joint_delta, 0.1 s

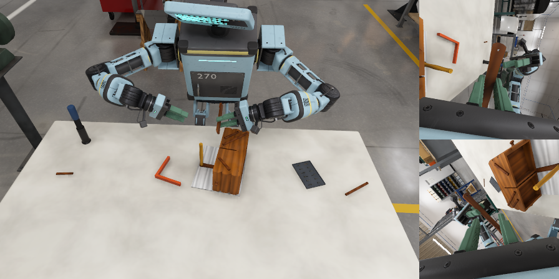R joints 100 57 -67 108 131 -56 60, 474 -122 1115, 0 89 -45, -35 -42 -84, 35. L joints 93 44 -65 109 119 -46 39, 472 25 1092, 0 -93 -36, -16 -36 92, 19. Torso joints 440. Base. Camera 1284 26 1823, -70 -4 -71, -5 100 0

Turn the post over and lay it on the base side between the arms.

R578528461522411376576500 L548475463498413438455496
